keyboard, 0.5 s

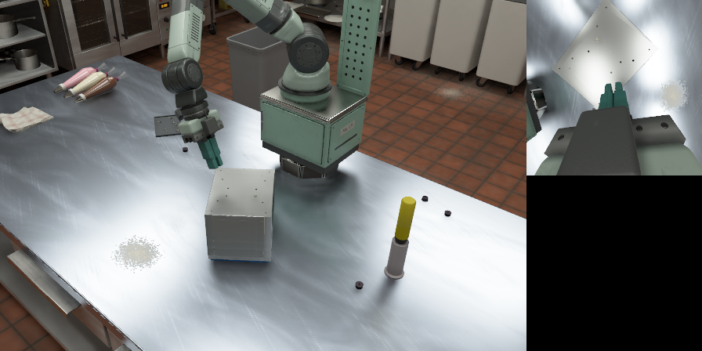R -120 677 1042, 31 91 -26, -65 1 -76, 6. Camera 892, 0 57 82, 100 0 0

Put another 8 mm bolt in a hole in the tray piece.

> d39 f42 s25 k1 q14 l1 x6
